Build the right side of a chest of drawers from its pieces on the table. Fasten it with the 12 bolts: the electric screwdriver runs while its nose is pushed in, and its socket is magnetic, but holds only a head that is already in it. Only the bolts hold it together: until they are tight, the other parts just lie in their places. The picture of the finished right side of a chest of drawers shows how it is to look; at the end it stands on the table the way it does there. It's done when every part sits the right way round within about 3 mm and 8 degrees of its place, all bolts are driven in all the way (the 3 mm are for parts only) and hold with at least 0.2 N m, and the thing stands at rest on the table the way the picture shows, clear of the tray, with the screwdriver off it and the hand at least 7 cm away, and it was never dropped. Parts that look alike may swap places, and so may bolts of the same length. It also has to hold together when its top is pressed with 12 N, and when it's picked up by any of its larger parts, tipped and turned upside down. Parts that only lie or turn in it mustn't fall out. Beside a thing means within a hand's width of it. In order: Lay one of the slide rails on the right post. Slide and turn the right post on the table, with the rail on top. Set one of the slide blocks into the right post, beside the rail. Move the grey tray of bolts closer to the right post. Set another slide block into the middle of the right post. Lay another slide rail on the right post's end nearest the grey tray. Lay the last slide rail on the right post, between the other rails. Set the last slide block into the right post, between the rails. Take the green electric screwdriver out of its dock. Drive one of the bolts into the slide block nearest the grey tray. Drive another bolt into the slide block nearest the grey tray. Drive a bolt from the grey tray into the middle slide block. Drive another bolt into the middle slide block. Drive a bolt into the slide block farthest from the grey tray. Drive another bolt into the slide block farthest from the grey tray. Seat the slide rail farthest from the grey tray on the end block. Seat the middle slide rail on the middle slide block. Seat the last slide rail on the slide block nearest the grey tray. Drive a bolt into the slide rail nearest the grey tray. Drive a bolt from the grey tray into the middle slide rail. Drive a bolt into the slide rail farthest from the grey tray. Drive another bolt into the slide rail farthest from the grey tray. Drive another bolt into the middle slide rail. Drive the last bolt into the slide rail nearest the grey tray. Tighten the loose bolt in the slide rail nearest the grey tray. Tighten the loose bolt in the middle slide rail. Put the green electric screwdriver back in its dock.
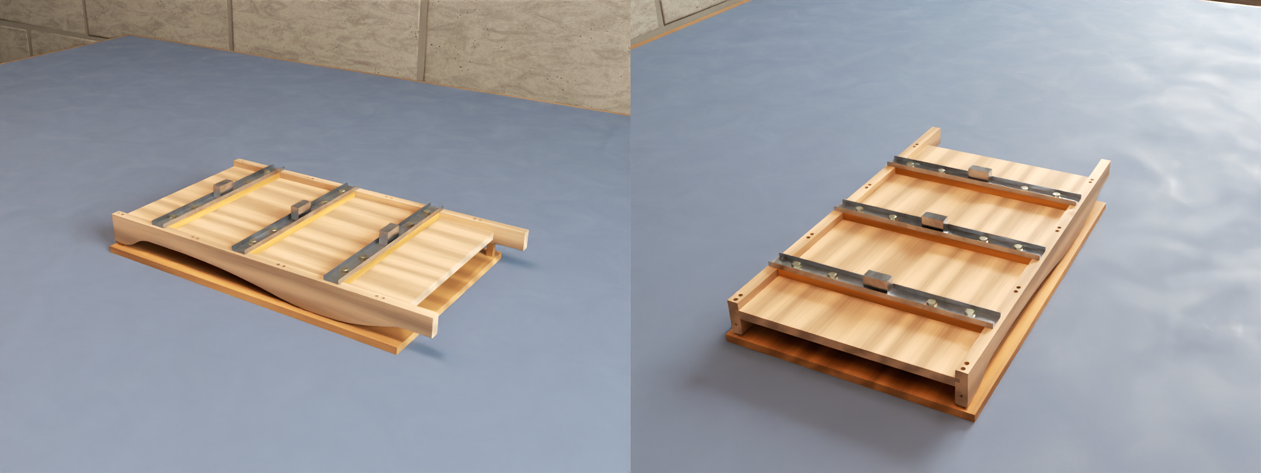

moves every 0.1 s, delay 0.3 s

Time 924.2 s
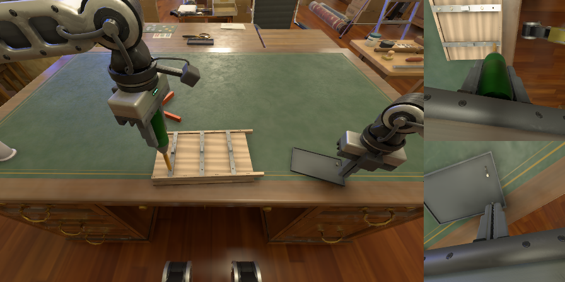C551 R592610312500600499592499460001e629542252 L472573312500600499480499402037e403522292 E500550

hold
L500499499
L501499499
L501499500
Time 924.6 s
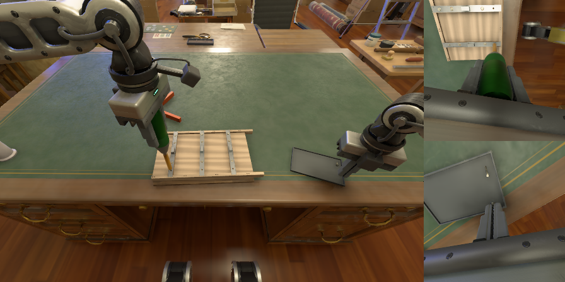C551 R592610312500600499592499460001e629542252 L472574313500600499480499402037e403522292 E500550

L500499501
L499499501
L499499499
Le499496499
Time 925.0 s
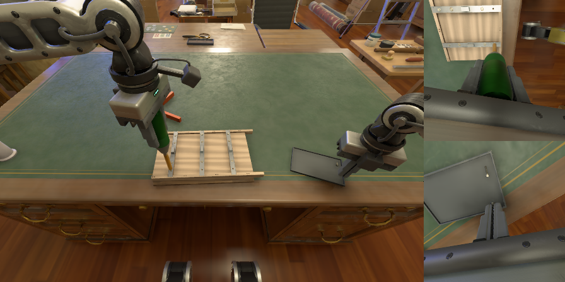C551 R592610312500600499592499460001e629542252 L473574313500600499480499402037e403522292 E500550

L502500499
L502500500
L501501501
L499501501
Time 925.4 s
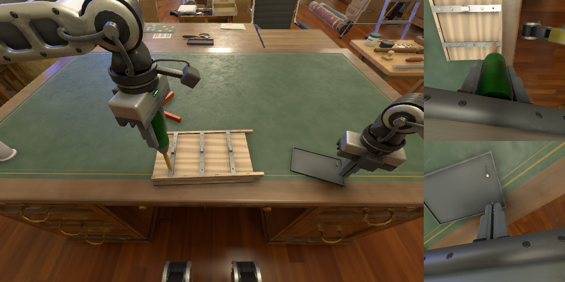C551 R592610312500600499592499460001e629542252 L472574312500600499480499402037e403522292 E500550

hold
hold
hold
hold
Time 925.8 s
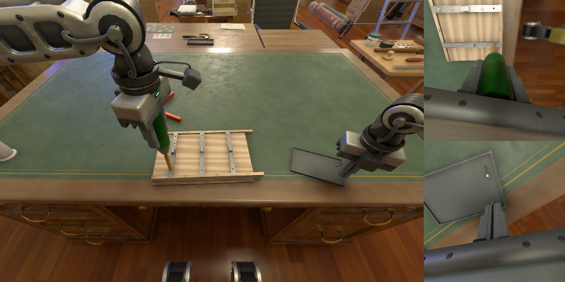C551 R592610312500600499592499460001e629542252 L472575313500600499480499402037e403522292 E500550

hold
hold
R500499500
R500496500
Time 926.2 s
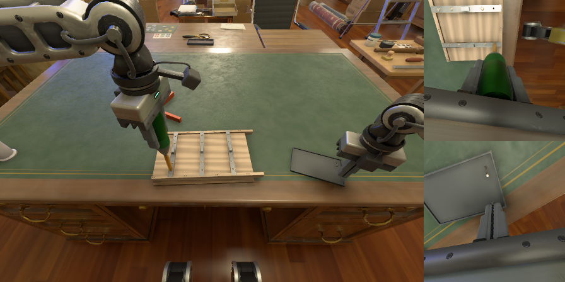C551 R592610312500600499592499460001e629542252 L472575313500600499480499402037e403522292 E500550

R500492501 L501500500
R496487501501498501500 L501501500
R491484501502496501500
R486485503503493502500 L500500500
R480489506505489504500 L499499499
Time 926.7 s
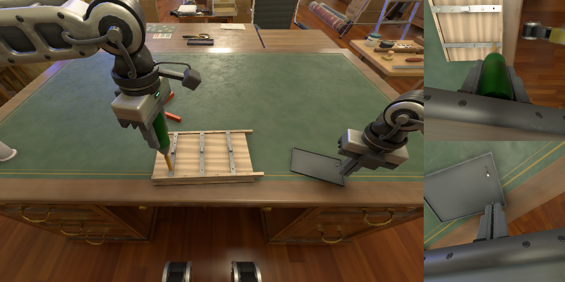C551 R592608312500600499592500461001e629542252 L473575313500600499480499402037e403522292 E500550

R474494507506486505500 L500499499
R471498506507485505500 L501499500
R470499506507485505500
R469499506507485505500 L500499501
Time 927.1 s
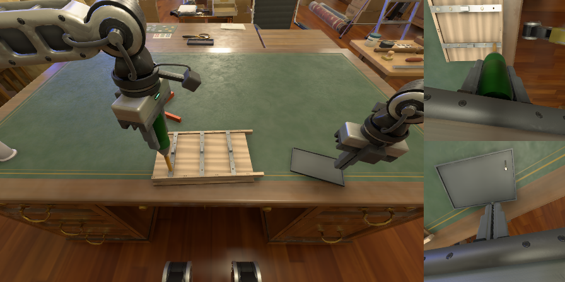C551 R585602314496600505596506473001e629541252 L472576313500600499480499402037e403522292 E500550

R468500506507484505500 L499499501500500499500
R468501506507484505500 L499499500
R469501506507484505500 L500499499
R468500506507484505500 L500499498
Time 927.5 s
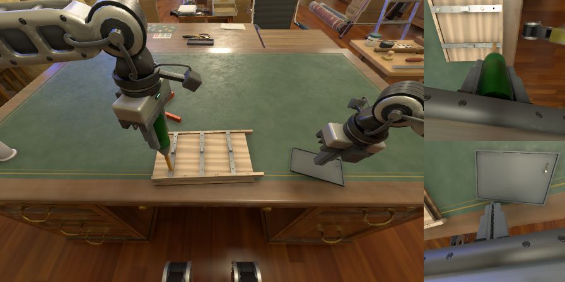C551 R571602316486598513599514497001e628544255 L473576313500600499480499402037e404522292 E500550

R468500507508485506500e494507512 L501499499
R469500507508485506500 L501499501
R470498507507484505500 L500499502
R469498506507484505500 L498499502
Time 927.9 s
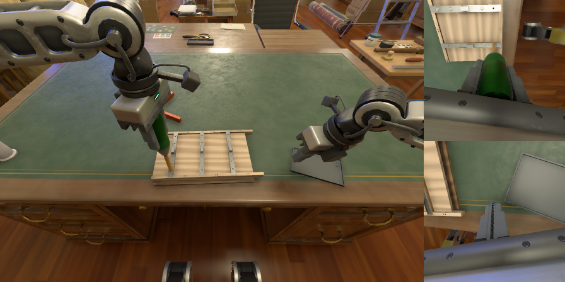C551 R557602319475595519595521523001e625548260 L472576312500600499480499402037e403523292 E500550

R468498506507485505500 L498500500
R468499506507485505500 L500499498
R469499506507484505500 L501500498
R470499505507484505500 L501500500
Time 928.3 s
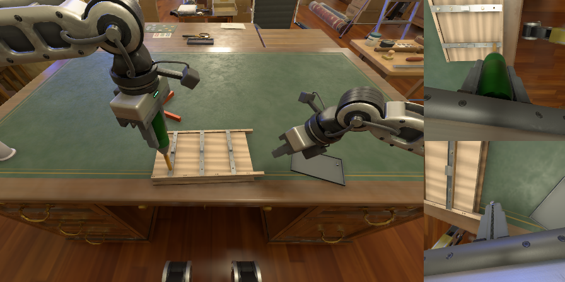C551 R543601321463590521585524547001e622551266 L472575313501600499480499402037e403522292 E500550

R470498505507484505500 L501501501
R470498505507485505500 L501502500
R469498505508485506500 L500503500
R469498505508484506500 L500504500
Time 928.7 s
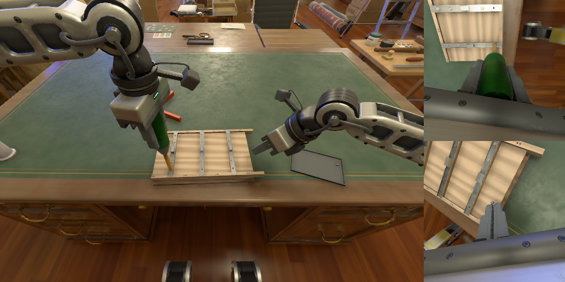C551 R530600324451585520569524568001e617556271 L472575313500600499480499402037e403522292 E500550

R469499505507484505500 L500504500
R469500505507485505500 L500505500
R469500505507485505500
R469499504507484505500e481505515
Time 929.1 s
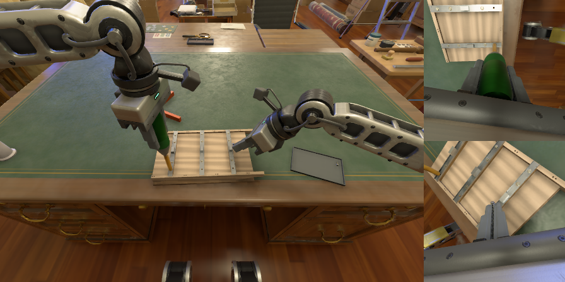C550 R516599326440578516549520585001e611560277 L472576313500600499480499402037e403523292 E500550

R469499504507484505500
R470499503507485505500 L500504500
R471500502507485505500
R472501502507485505500
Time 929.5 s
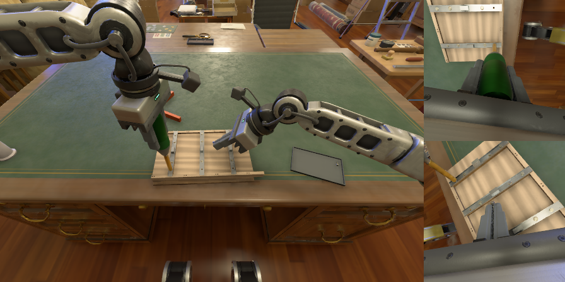C550 R502599327431572509526513596001e602564284 L472576313500600499480499402037e403523292 E500550

R475502502506487504500 L500504500
R478503503505490503500
R483507503503494502500
R488511503502497501500
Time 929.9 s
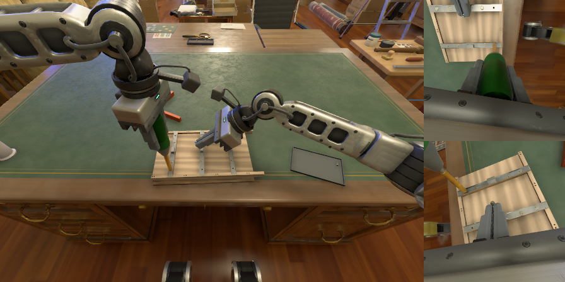C550 R490600328425567499503504600001e592567289 L472576313500600499480499402037e403523292 E500550

R491512501
R493512500
R496510500500500500500
R498507501 L500504500
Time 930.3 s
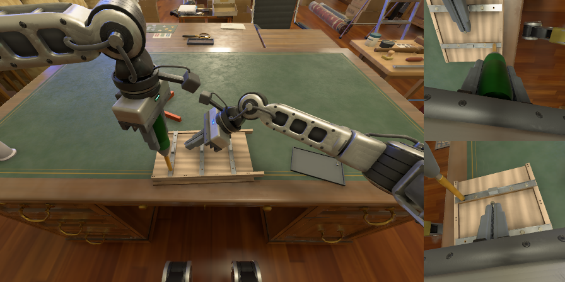C550 R483603329424565496494500600001e585569291 L472577313500600499480499402037e403523292 E500550

hold
R499501500
hold
hold
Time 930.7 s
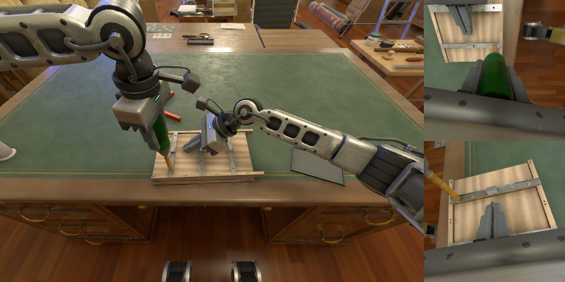C550 R481607329424565496494500600001e583571291 L472577313500600499480499402037e403523292 E500550

L501503500
hold
hold
hold
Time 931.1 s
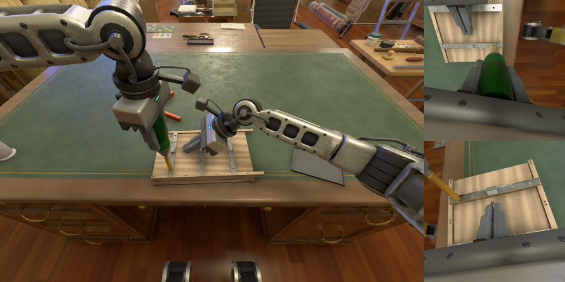C550 R481607329424565496494500600001e583571291 L472577313500600499480499402037e403523292 E500550

hold
L500504500
hold
hold
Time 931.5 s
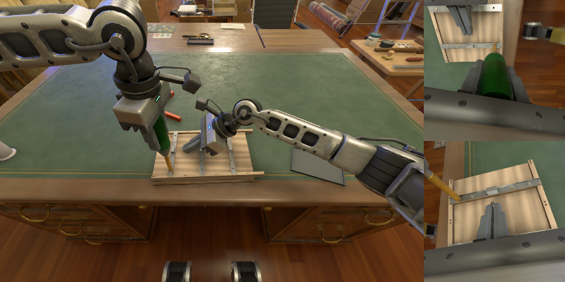C550 R481607329424565496494500600001e583571291 L472577313500600499480499402037e403523292 E500550

L500504500
hold
hold
L501504500
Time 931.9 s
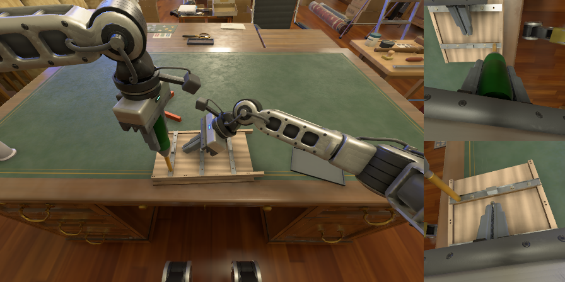C550 R481607329424565496494500600001e583571291 L472577313500600499480499402037e403523292 E500550

hold
hold
hold
L500503501
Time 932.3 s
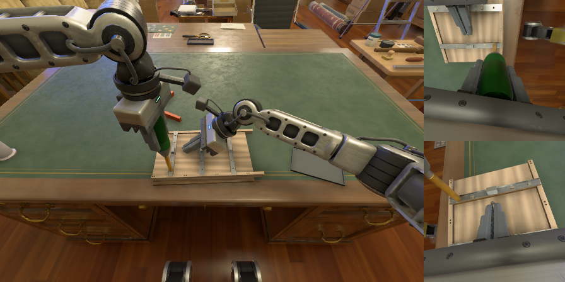C550 R481607329424565496494500600001e583571291 L472577313500600499480499402037e403523292 E500550

hold
L501503500
hold
hold
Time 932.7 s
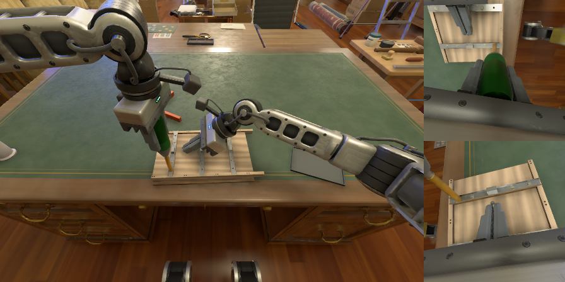C550 R481607329424565496494500600001e583571291 L472577313500600499481499402037e403523292 E500550

hold
hold
hold
hold
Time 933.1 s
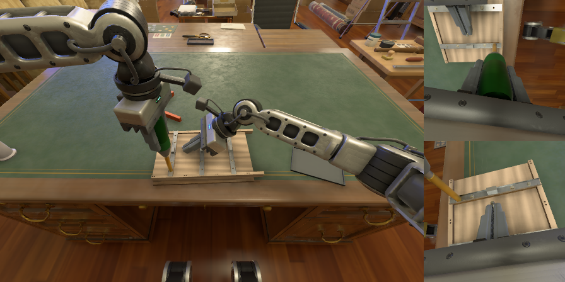C550 R481607329424565496494500600001e583571291 L472577313500600499480499402037e403523292 E500550

hold
hold
hold
hold
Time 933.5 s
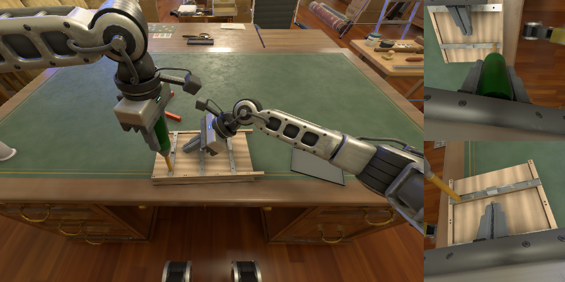C550 R481607329424565496494500600001e583571291 L472577313500600499480499402037e403523292 E500550

hold
hold
hold
hold
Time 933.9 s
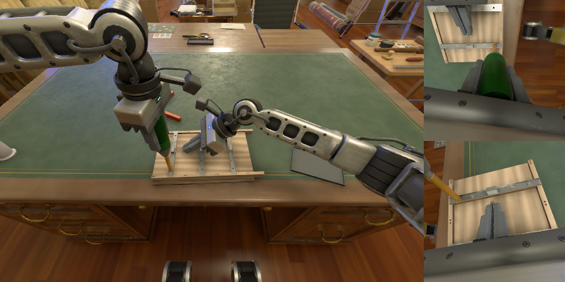C550 R481607329424565496494500600001e583571291 L472577313500600499480499402037e403523292 E500550

hold
hold
hold
hold
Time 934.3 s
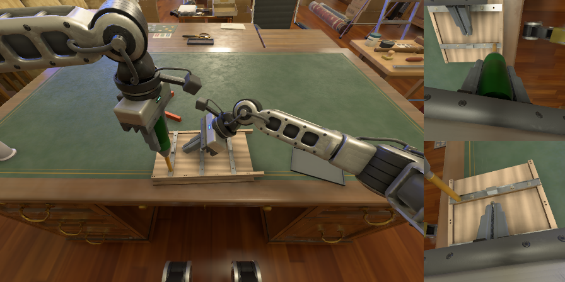C550 R481607329424565496494500600001e583571291 L472577313500600499480499402037e403523292 E500550

hold
hold
hold
hold
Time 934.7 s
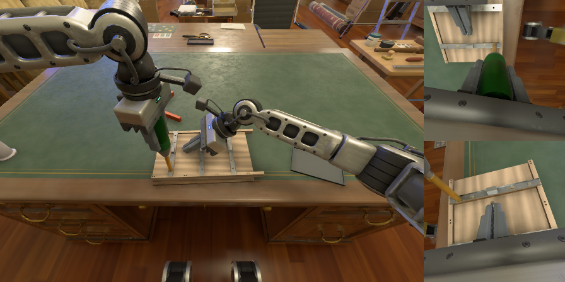C550 R481607329424565496494500600001e583571291 L472577313500600499480499402037e403523292 E500550

hold
hold
hold
hold
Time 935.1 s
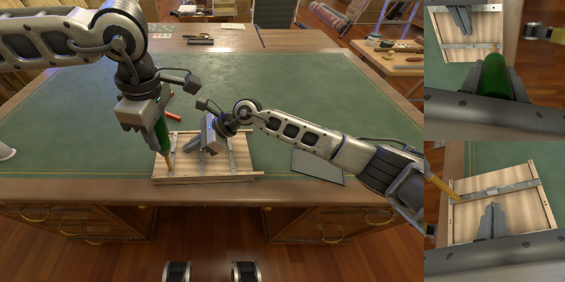C550 R481607329424565496494500600001e583571291 L472577313500600499480499402037e403523292 E500550

R500501500 L500503500
R501503500 L500501500
R501506500 L500499499
R501505500 L501499499
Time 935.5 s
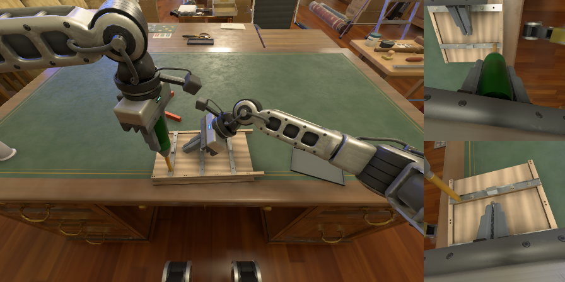C550 R481607329424565496494500600001e583571291 L472577313500600499480499402037e403523292 E500550

R500503500 L501498500
L501497500
L500496500
L500493499
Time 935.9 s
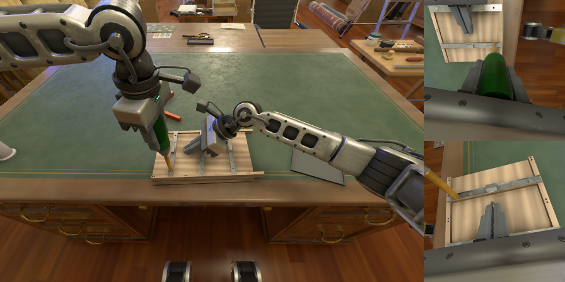C551 R481608329424565496494500600001e583572290 L472576313500600500480500402037e403523292 E500550

L501489499
L501488500
R500500499 L503486503
R501495499 L509479509e511486505
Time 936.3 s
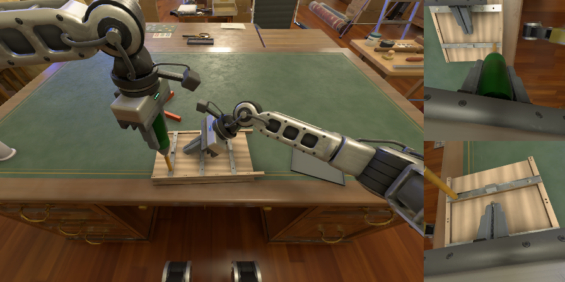C551 R481608329424565496494500600001e583572290 L473575312501600499480499402037e403523292 E500550

R503489499500499501500 L516473514
R507481500500499503500 L523470521
R510478501499499505500 L527470526
R512478502498498509500 L527474526501500500500
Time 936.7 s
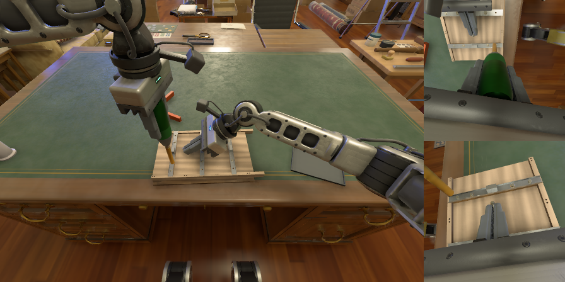C551 R482607329424565496494500600001e583572290 L475567315501600499480499402037e405519293 E500550

R514480503498497513500 L524480523
R516485502498496516500 L517487518
R518490501498496517500 L511492512
R518491501498496518500
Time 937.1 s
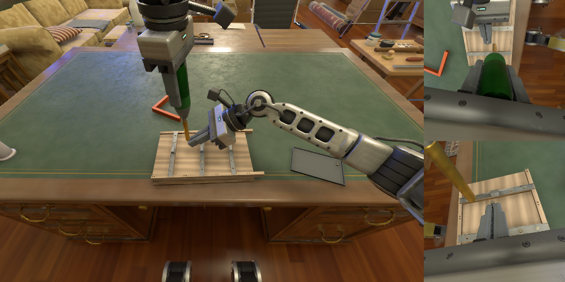C551 R486598329418556493492501600001e587570289 L486556326500600499480499402037e418513299 E500550

R517491502498496517500 L501498501
R512493501498496515500
R505495500499497513500
R499497499499498509500
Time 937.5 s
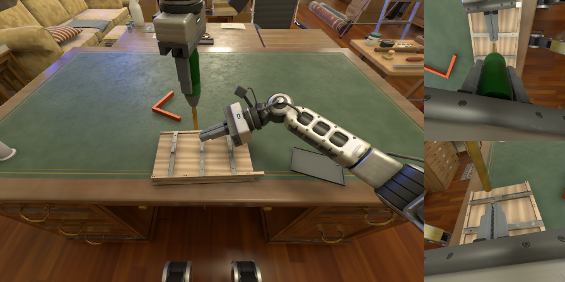C551 R494593330407533486486501599001e591576283 L490553330501600500480500402037e425511301 E500550

R494499498499499505500
R493501498
R493502498
hold
